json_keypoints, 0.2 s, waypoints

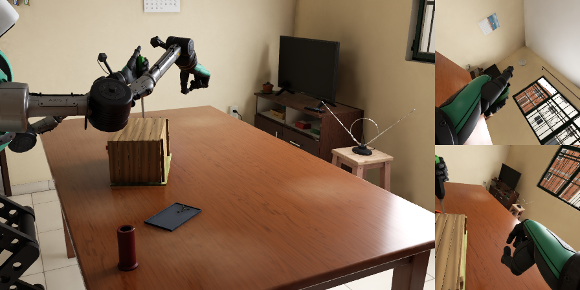R 659 93 307, -2 32 -95, 83 53 17, 0, tips 17 37 106, 18 58 108, 6 43 74, -10 40 66, -21 39 60. L 636 407 375, 94 -25 23, -22 -96 -15, 0, tips 67 -95 79, 21 -37 82, 6 -28 71, -11 -29 70, -29 -44 76. Base. Camera 156 -1243 582, 39 87 -30, 91 -41 0
{"right": {"points": [660.7, 54.3, 421.0, 650.5, 87.8, 305.7, 667.1, 98.5, 309.1], "thumb": [17.4, 36.7, 106.5], "index": [18.3, 58.2, 107.8], "middle": [6.1, 43.4, 73.9], "ring": [-9.8, 40.1, 66.0], "little": [-21.0, 38.8, 59.8]}, "left": {"points": [523.6, 437.2, 346.6, 634.2, 397.8, 373.2, 638.6, 417.1, 376.1], "thumb": [66.6, -94.7, 79.0], "index": [21.3, -36.8, 81.6], "middle": [5.5, -28.0, 70.7], "ring": [-10.5, -29.0, 70.4], "little": [-28.6, -43.5, 75.6]}, "base": [0.0, 0.0, 0.000]}

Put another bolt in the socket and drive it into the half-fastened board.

{"right": {"points": [660.5, 54.4, 421.2, 650.4, 87.8, 306.0, 667.0, 98.5, 309.4], "thumb": [17.4, 36.9, 106.5], "index": [18.2, 57.8, 107.6], "middle": [6.0, 43.9, 73.3], "ring": [-9.9, 40.1, 66.0], "little": [-20.7, 38.7, 59.8]}, "left": {"points": [524.9, 436.6, 347.6, 635.8, 396.9, 372.6, 640.2, 416.2, 375.6], "thumb": [64.0, -95.6, 79.8], "index": [21.3, -36.5, 79.2], "middle": [5.5, -30.3, 65.6], "ring": [-10.6, -30.4, 66.5], "little": [-28.7, -43.3, 74.7]}, "base": [-0.2, 0.0, 0.000]}
